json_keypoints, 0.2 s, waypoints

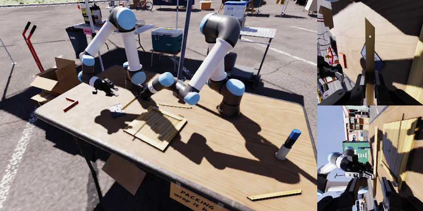R 432 -280 190, -1 98 -18, 0 -18 -98, 40. L 376 -130 162, -3 -76 -64, 2 64 -76, 13. Camera 1122 430 773, -70 -39 -60, -47 88 -3
{"right": {"points": [432.8, -397.7, 211.8, 431.8, -274.2, 219.7, 431.9, -285.1, 160.6]}, "left": {"points": [380.0, -38.8, 239.7, 376.4, -119.8, 149.8, 375.6, -141.0, 174.9]}}

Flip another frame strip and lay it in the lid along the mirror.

{"right": {"points": [432.5, -390.9, 296.5, 432.3, -290.3, 224.6, 432.5, -336.0, 185.7]}, "left": {"points": [385.8, -79.8, 220.0, 385.3, -90.1, 99.7, 382.9, -116.6, 105.0]}}
